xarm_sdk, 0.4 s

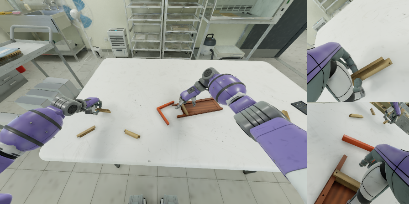R 556 -200 798, -4 -2 -100, -18 98 -2, 70, tips 15 -12 123, 15 101 125, 6 43 74, -10 40 66. L 534 338 782, 4 0 -100, -99 10 -4, 2, tips 17 -34 106, 19 -57 108, 6 -45 63, -10 -43 56. Base. Head 0 50. Camera 164 0 1307, 64 0 -77, 0 -100 0
right.set_servo_cartesian([555.6, -199.8, 797.5, -179.0, -2.6, -169.5])
right.set_gripper_position(617)
right.move_thumb(15.3, -12.3, 123.0)
right.move_index(15.2, 101.3, 125.1)
right.move_middle(6.5, 43.4, 74.1)
right.move_ring(-9.8, 40.2, 65.9)
left.set_servo_cartesian([533.9, 338.0, 781.6, -177.7, 0.0, -95.9])
left.set_gripper_position(20)
left.move_thumb(17.4, -33.8, 106.2)
left.move_index(18.9, -57.4, 107.9)
left.move_middle(6.4, -44.8, 62.7)
left.move_ring(-10.0, -43.4, 55.6)
base.move(0.0, 0.0, 0.0)
head.move(0.0, 50.0)

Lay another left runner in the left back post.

right.set_servo_cartesian([554.2, -197.9, 799.0, -178.7, -2.2, -170.2])
right.set_gripper_position(583)
right.move_thumb(15.3, -7.8, 123.5)
right.move_index(15.2, 97.8, 125.1)
right.move_middle(6.5, 43.7, 73.3)
right.move_ring(-9.8, 40.5, 65.6)
left.set_servo_cartesian([533.4, 337.9, 786.6, -177.6, -0.3, -95.9])
left.set_gripper_position(0)
left.move_thumb(17.7, -38.5, 103.7)
left.move_index(20.4, -50.5, 103.9)
left.move_middle(6.4, -44.1, 63.2)
left.move_ring(-9.9, -43.4, 55.6)
base.move(0.0, -0.1, 0.0)
